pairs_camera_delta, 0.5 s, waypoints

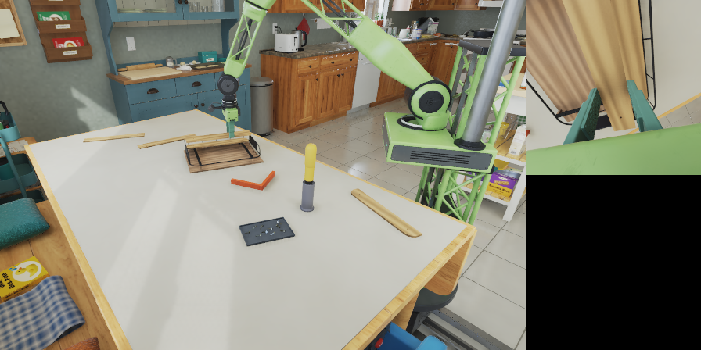R -149 -185 1461, -3 84 55, -31 -53 79, 44. Base. Camera 600, -1 -89 -47

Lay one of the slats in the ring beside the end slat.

position x=+0 y=+14 z=+11 rotation rx=+0.0 ry=-0.6 rz=-0.1 grip=-10
